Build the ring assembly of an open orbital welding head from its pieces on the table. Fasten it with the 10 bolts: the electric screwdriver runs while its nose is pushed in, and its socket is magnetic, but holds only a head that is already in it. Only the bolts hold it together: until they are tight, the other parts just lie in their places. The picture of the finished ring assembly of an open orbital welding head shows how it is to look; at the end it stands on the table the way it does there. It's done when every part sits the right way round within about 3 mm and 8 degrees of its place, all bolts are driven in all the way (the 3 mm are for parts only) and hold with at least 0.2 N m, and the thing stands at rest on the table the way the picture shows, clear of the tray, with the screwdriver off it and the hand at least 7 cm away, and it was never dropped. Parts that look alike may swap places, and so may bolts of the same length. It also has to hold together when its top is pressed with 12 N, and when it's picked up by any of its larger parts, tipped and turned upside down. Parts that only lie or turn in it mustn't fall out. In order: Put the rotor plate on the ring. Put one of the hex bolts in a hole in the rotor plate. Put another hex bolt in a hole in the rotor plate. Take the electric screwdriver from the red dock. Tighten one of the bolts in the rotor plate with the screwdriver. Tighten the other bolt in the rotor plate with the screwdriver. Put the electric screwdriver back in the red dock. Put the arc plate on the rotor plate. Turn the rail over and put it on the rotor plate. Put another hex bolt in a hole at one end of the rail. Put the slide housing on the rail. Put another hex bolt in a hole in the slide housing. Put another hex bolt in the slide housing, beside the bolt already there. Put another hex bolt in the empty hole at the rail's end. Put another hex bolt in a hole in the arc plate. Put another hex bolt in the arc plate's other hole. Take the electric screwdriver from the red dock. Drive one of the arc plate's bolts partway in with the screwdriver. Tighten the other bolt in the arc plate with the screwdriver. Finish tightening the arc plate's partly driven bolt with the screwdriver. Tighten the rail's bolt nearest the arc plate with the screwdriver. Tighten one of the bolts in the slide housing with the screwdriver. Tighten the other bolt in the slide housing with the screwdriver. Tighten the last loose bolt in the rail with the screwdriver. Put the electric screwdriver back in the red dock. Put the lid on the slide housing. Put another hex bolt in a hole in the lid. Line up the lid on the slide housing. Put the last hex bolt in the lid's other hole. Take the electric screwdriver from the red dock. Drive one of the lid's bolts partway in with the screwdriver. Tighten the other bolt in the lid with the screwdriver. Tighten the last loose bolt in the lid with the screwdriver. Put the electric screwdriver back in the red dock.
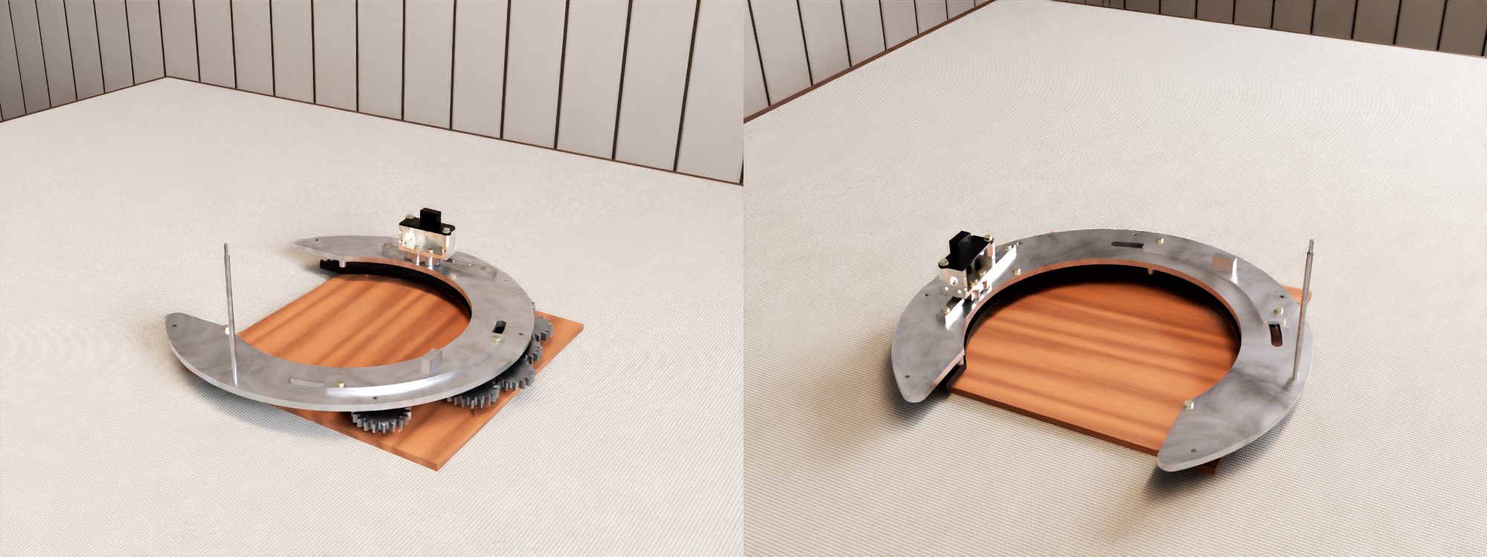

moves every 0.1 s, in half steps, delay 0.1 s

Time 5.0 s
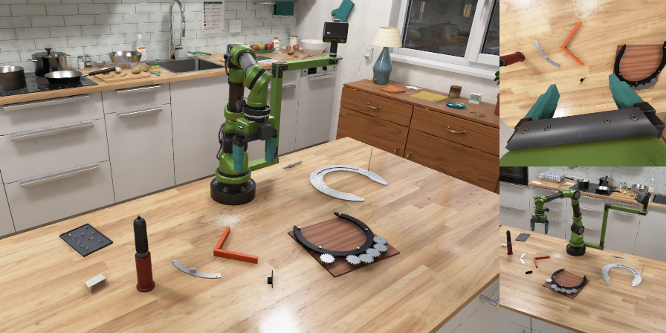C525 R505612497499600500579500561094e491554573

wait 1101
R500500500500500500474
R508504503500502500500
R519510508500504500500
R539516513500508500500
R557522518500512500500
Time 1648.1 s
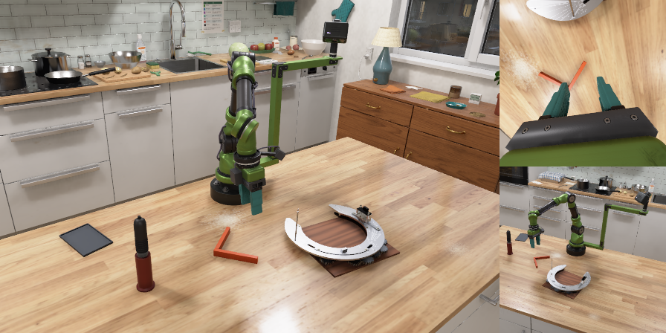C525 R501639488509600502545498411052e494558561

R409486463495502510500e478510476
R409482463495502510500
R407482463497502510500
R409484461497504510500
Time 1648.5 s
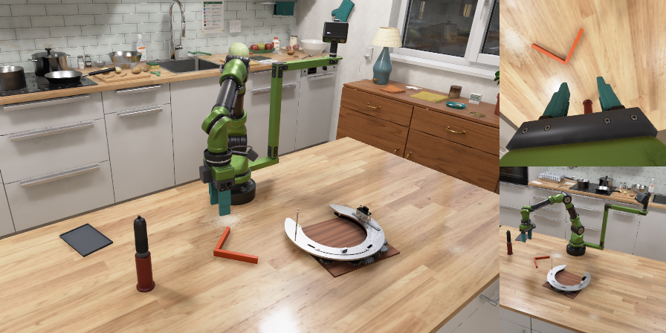C525 R481635480502600500544499410052e490560555

R409480459495504510500
R411478457495502510500
R411478459495502510500
R411480463495504510500
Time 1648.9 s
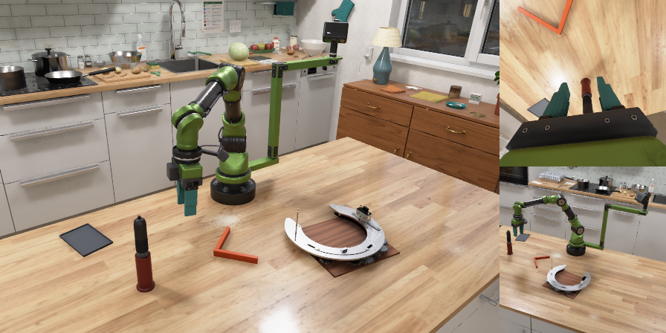C525 R460631471495600497542500409052e485565546

R413488463495504510500
R417498463495502510500
R436520473497502508500
R461542485498502506500
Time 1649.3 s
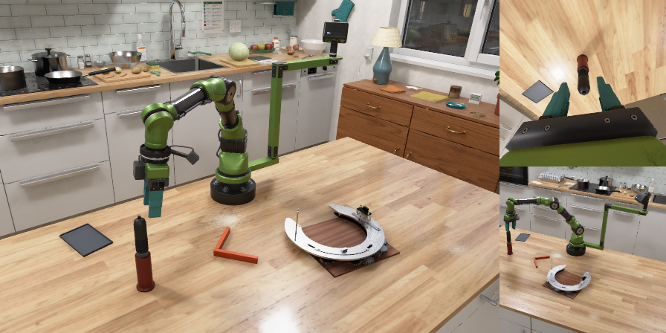C525 R441628463488599495540500408052e478573537

R481548492
R494544498
R498532498
R502522498
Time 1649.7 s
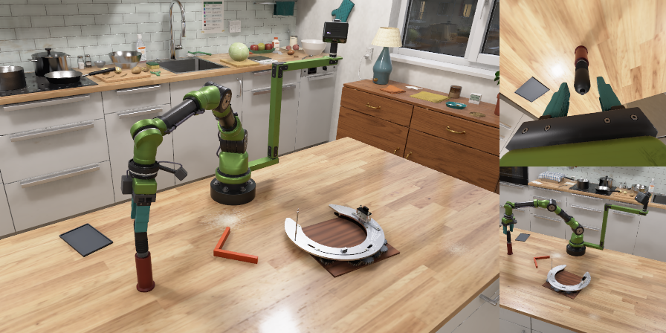C525 R435637461485599494539500408052e476576534

R502512500
hold
hold
hold
hold
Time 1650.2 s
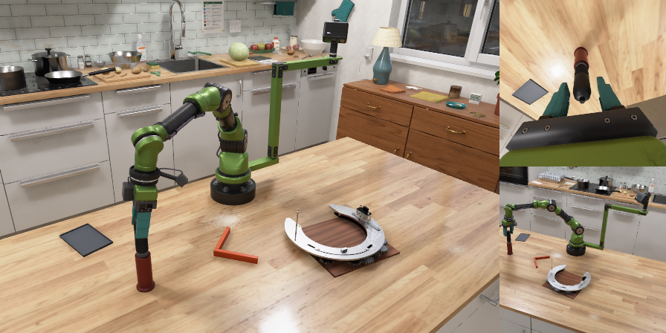C525 R435640461485599494539500408052e476577534

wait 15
R498504500
R498510500
R498518500
R498520500
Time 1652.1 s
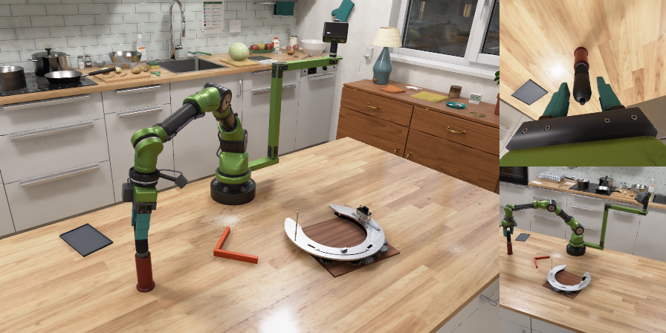C525 R435642461485599494539500408052e476577534

R498518500
R498516500
R498512500
hold
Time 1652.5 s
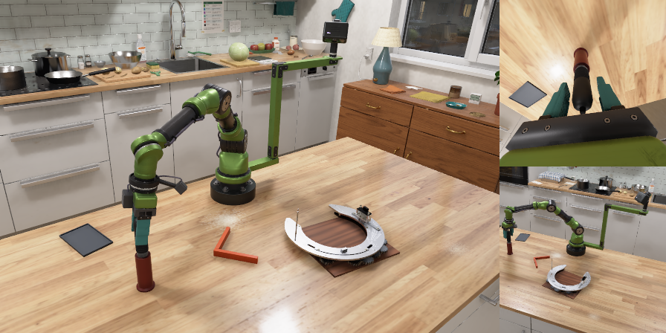C525 R435646461485599494539500408052e476577533

R500502500
R500502500500500500460
R500502500500500500460
R500500500500500500460
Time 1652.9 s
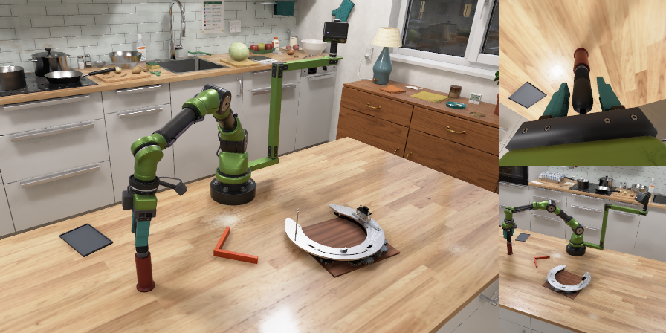C525 R435646461485599494539500408052e476578533

hold
R500500500500500500460
R500500500500500500465
hold
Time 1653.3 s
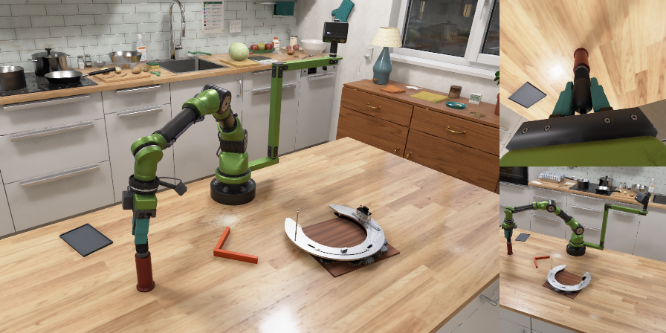C525 R435646461485599494539500408031e476578533

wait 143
R500494500
R502488500
R502474500
R500462500
R498452500
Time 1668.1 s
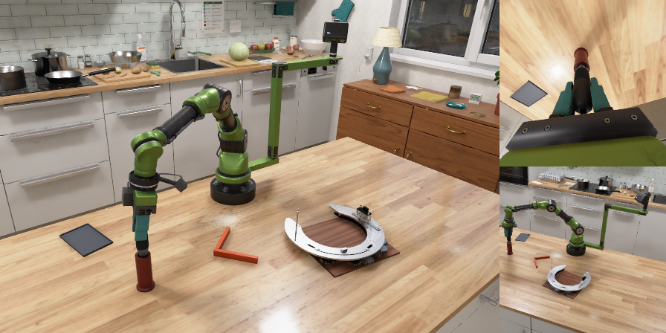C525 R435643461485599494539500408031e476577534

R498446500
R500436502
R500426502
R504416504
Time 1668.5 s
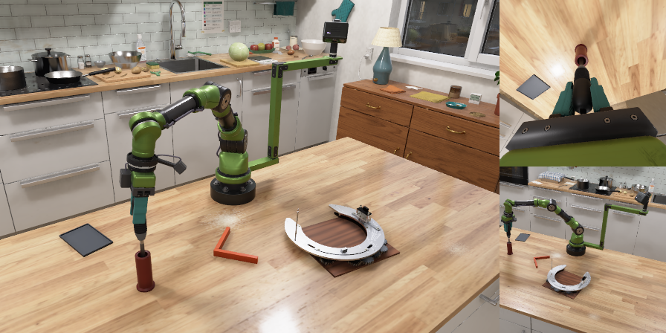C525 R435630461486599494539500408031e476576535

R511412507500498500500
R527414514500496500500
R544422523502494500500
R566440531500494500500
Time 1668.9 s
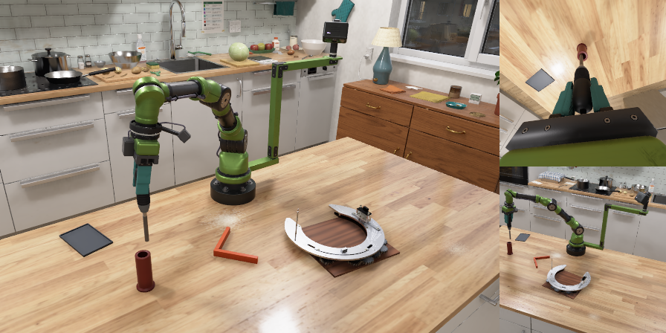C525 R439611463486599494541500409031e476575536

R581460538500494500500
R589476539
R591484537502498500500
R592490535500496500500
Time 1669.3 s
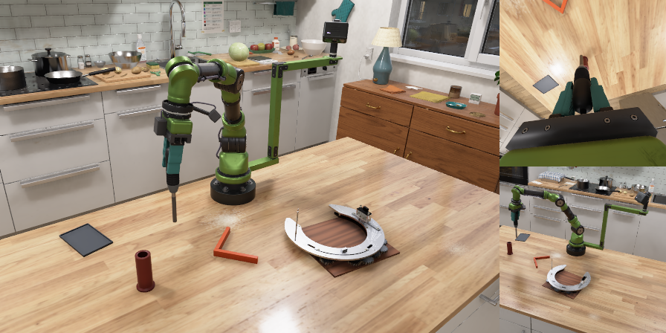C525 R457603471485599493544500410031e485566546

R592494535500496500500
R591498537
R591500537502498498500
R594500535500496498500
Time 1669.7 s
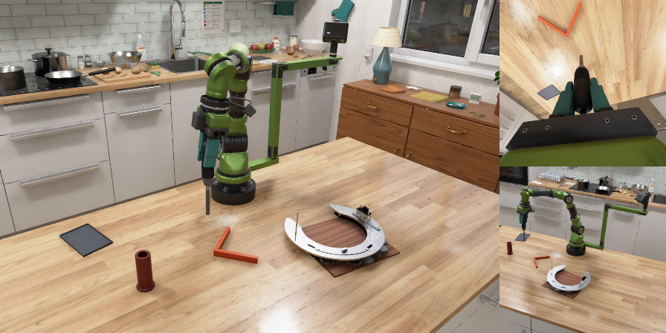C525 R477602479485599493546500411031e492559558

R594500535
R593498537500498500500
R591496539502496500500
R587496541
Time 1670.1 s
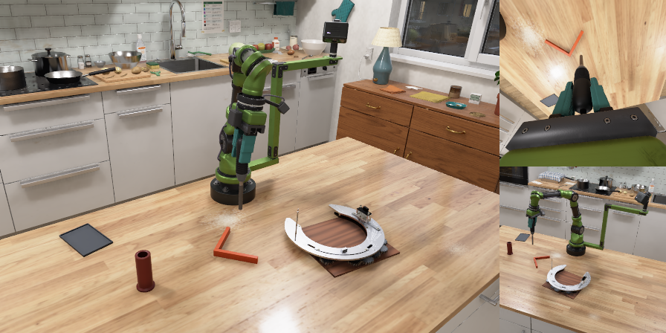C525 R498602487485599492548500412031e495556567

R587498541500498498500
R589500541500498498500
R587502543500496500500
R587500545
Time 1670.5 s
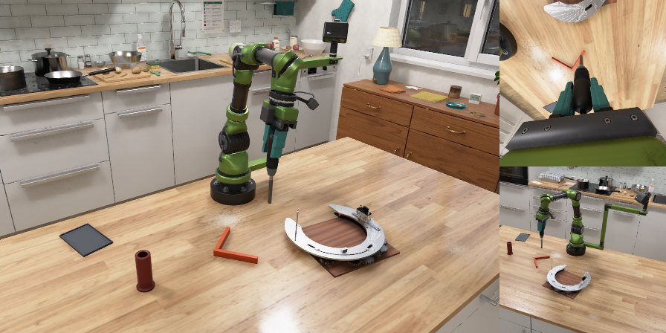C525 R518602496486599492550500413031e497555572

R587498547500498500500
R586498549500496498500
R586498551
R584498553502498500500
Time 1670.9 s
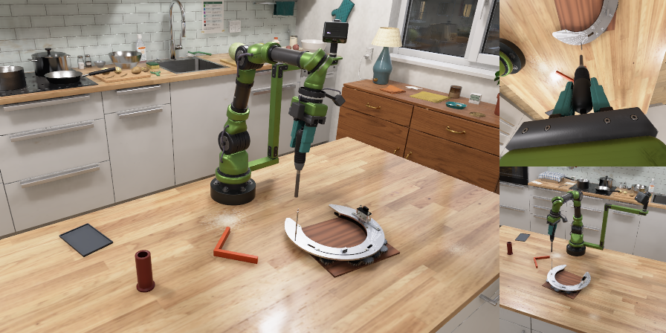C525 R537602506486599491552500415031e500555574

R580500552502496500500
R578502550500496500500
R582502553
R584502555500496500500
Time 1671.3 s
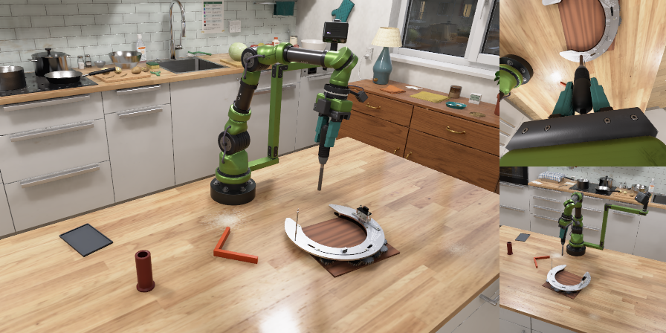C525 R556603518486599491554500416031e505556574

R582504555
R580508554500496498500
R580510554500496498500
R576520550500496500500
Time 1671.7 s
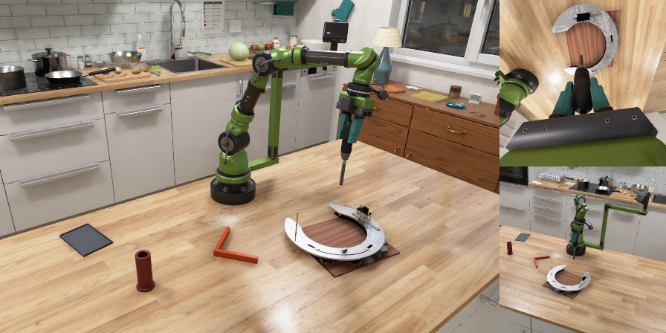C525 R574604530487599491556500417031e513559573

R571534548500494500500e543520491
R559546537500494500500
R544554525500496500500
R533554519502496498500
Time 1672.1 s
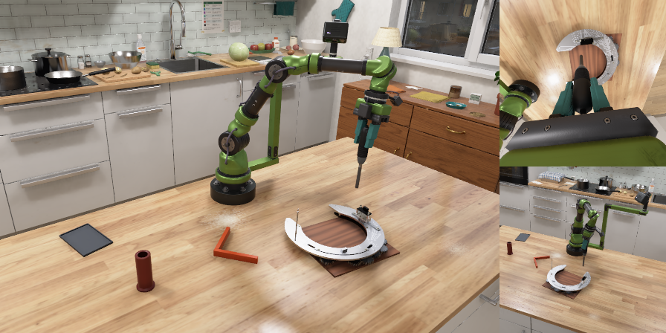C525 R589613539486599490559500420031e523563572

R523548514502496498500
R513542507500498500500
R508536505
R504528502
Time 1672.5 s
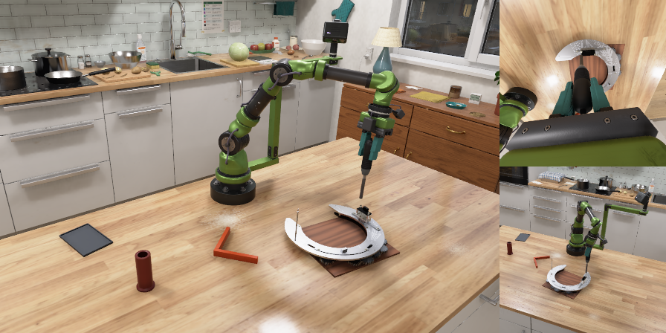C525 R593623541487599490561500421031e526565571

R500518500
R500508500
R500502500
hold
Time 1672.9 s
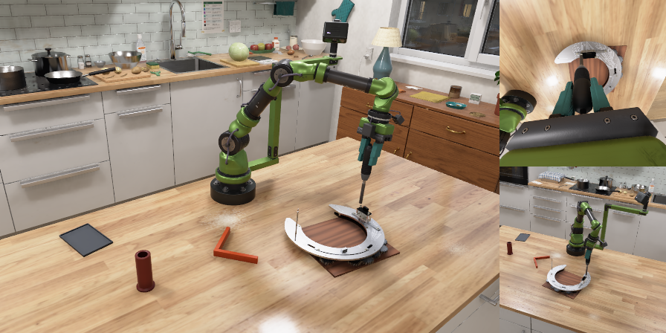C525 R594627542487599490561500421031e527565571

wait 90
R502500500
R504504500
R502506500
R500506500
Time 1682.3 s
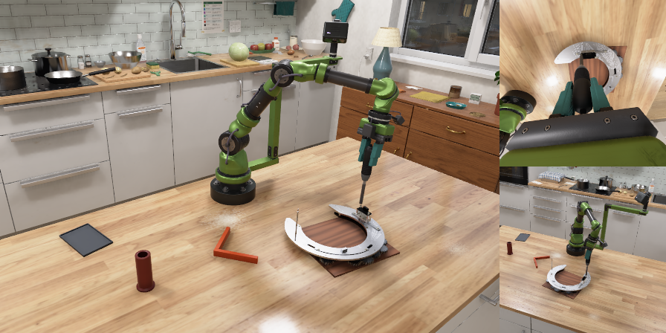C525 R594628542487599490561500421031e527566571

R500504500
R500502500
R500502500
R500502500
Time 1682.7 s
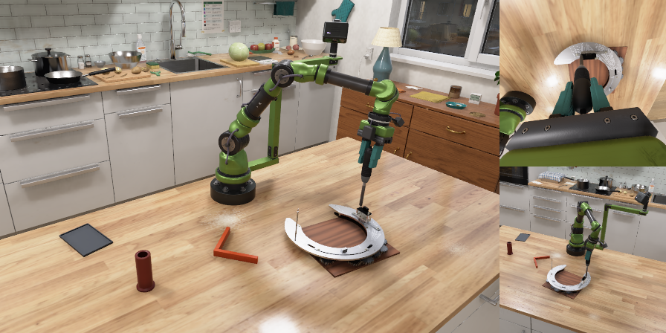C525 R594629542487599490561500421031e527566571

hold
R502500500
R502500498
R502498498
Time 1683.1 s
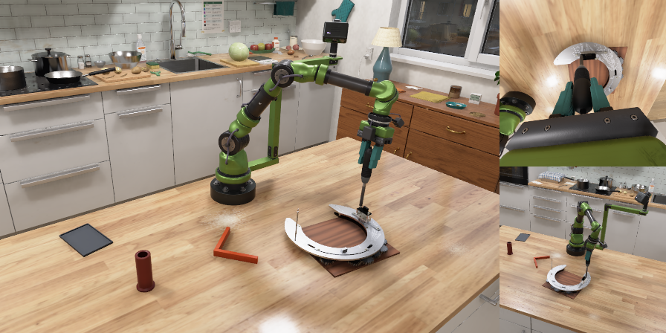C525 R594629542487599490561500421031e528566571

hold
R502498498
hold
hold
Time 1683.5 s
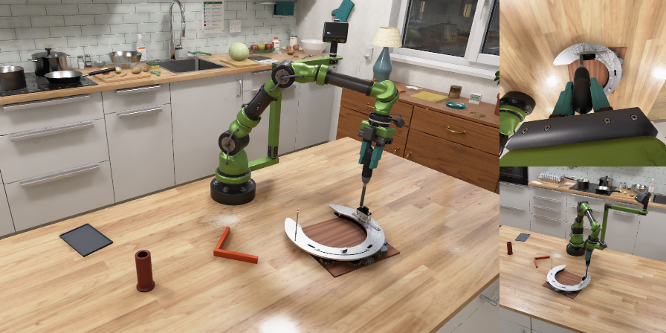C525 R595629541487599490561500421031e528566571

hold
hold
Re505498516
hold
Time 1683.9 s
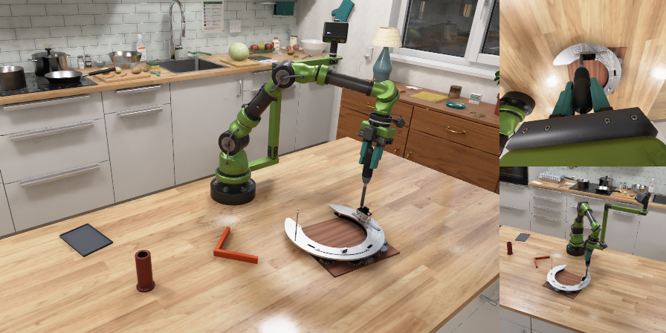C525 R595629541487599490561500421031e528566571

R498502502
hold
hold
hold
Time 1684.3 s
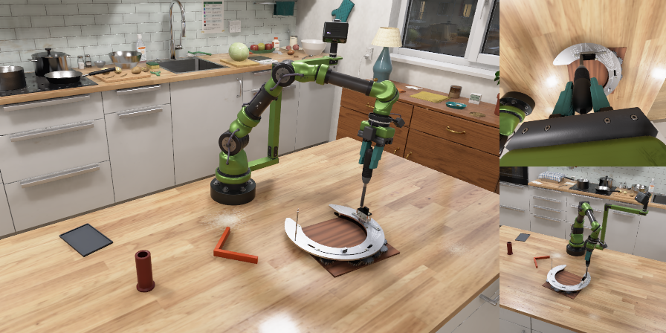C525 R595629541487599490561500421031e528566573

hold
hold
hold
hold
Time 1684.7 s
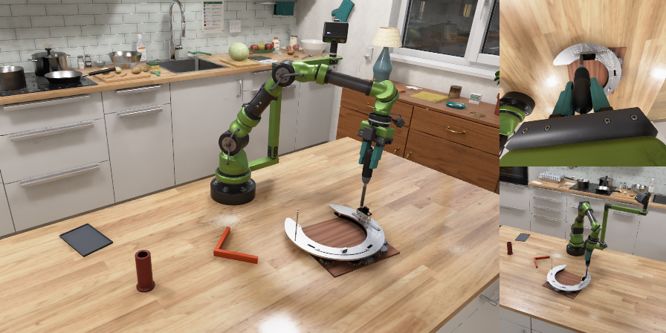C525 R595629541487599490561500421031e528566573

R500504500
R500508500
R500510500
R500510500
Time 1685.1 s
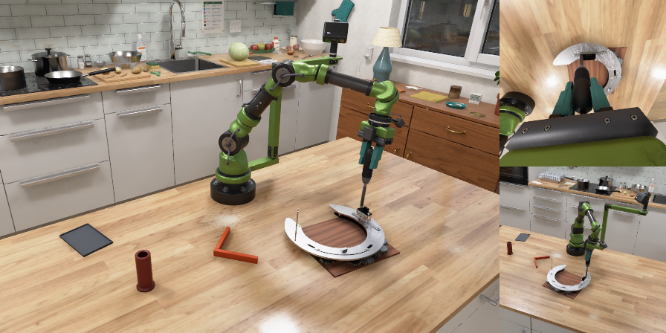C525 R595630541487599490561500421031e529566573

hold
hold
hold
hold
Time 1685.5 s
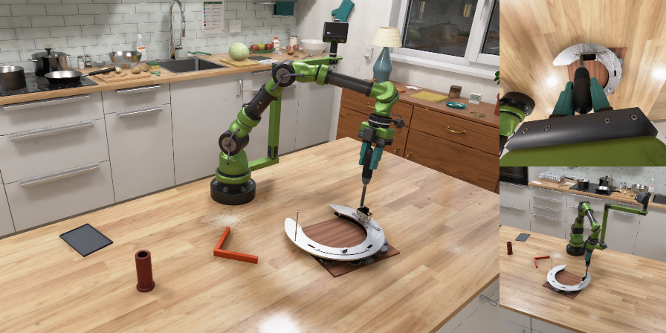C525 R595630541487599490561500421031e529566573

hold
hold
hold
hold
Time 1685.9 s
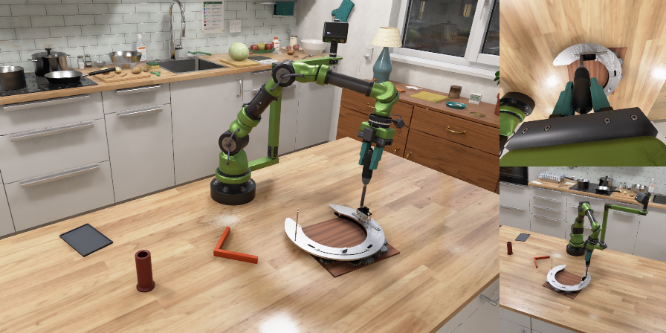C525 R595630541487599490561500421031e529566573

hold
hold
hold
hold
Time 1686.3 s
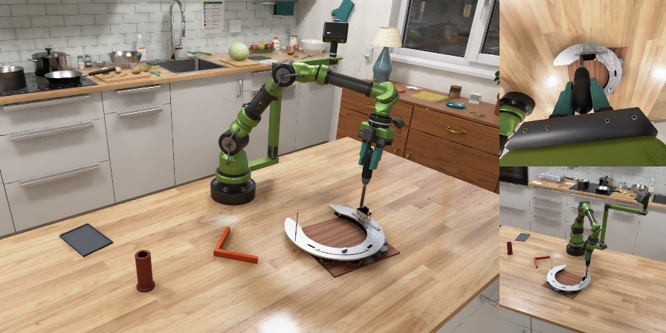C525 R595630541487599491561500421031e529566573

hold
hold
hold
hold
